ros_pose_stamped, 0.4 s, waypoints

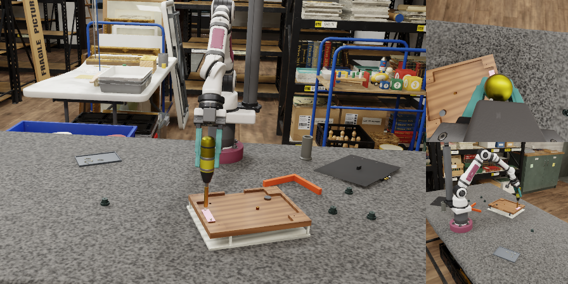R 534 -23 182, 47 -1 -88, -1 -100 0, 37. Camera 1596 27 608, -94 -3 -33, -5 100 4
pose: {position: {x: 0.5340, y: -0.0234, z: 0.1817}, orientation: {x: 0.970, y: -0.007, z: 0.243, w: 0.003}}
gripper: {position: 0.0365}

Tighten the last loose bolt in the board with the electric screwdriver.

pose: {position: {x: 0.5850, y: -0.0063, z: 0.1979}, orientation: {x: 0.970, y: 0.042, z: 0.238, w: -0.012}}
gripper: {position: 0.0005}
